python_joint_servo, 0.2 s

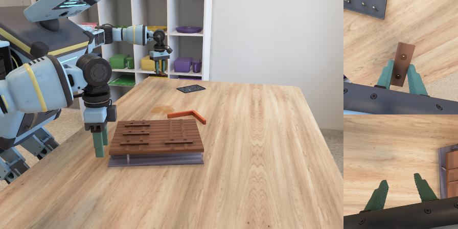R joints 119 63 -79 110 -88 99 31, 480 -330 912, 0 0 -100, -29 96 0, 54. L joints 114 101 -84 86 -89 88 -58, 334 693 862, 0 0 -100, -69 -73 0, 29. Torso joints 340. Base. Camera 838 -954 1286, -24 90 -38, 97 25 -1
right.servo_j([2.083, 1.094, -1.372, 1.925, -1.531, 1.728, 0.535])
right.gripper.move(0.054)
left.servo_j([1.986, 1.754, -1.468, 1.493, -1.548, 1.536, -1.018])
left.gripper.move(0.029)
torso.move(0.340)
base.move(0.000, 0.000, 0.000)

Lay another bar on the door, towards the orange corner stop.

right.servo_j([2.082, 1.094, -1.372, 1.925, -1.532, 1.727, 0.534])
left.servo_j([1.961, 1.731, -1.441, 1.634, -1.542, 1.544, -0.771])
left.gripper.move(0.001)
